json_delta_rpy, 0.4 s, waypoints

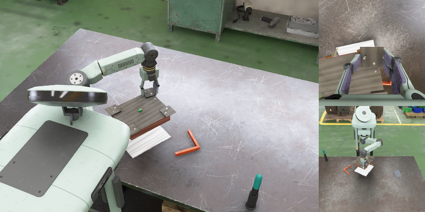R 758 5 207, 0 4 -100, 72 -69 -3, 58. Base. Camera -530 -610 1448, 67 29 -69, 39 -92 -1

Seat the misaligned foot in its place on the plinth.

{"arm": {"position": {"x": 0.0, "y": 0.8, "z": 0.6}, "rotation": {"roll": 0.7, "pitch": 1.1, "yaw": 0.0}, "grip": 0.38}, "base": {"forward": 0.3, "left": -0.2, "turn_left": 0.0}}
